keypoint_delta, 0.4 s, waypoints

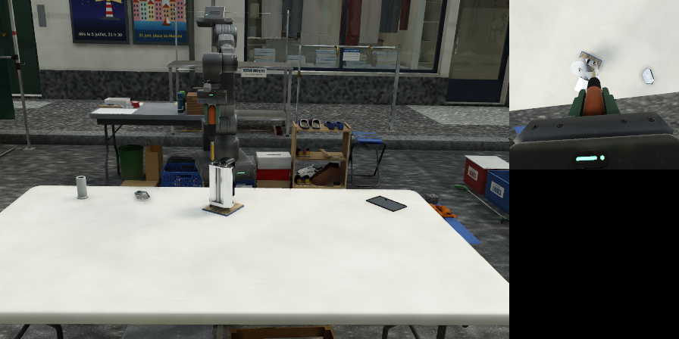R -158 382 1781, 0 100 1, -100 0 2, 30. Base. Camera 1518, 1 31 95, 100 -2 0

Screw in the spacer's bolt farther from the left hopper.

R504500504470499501529499499 B500500500
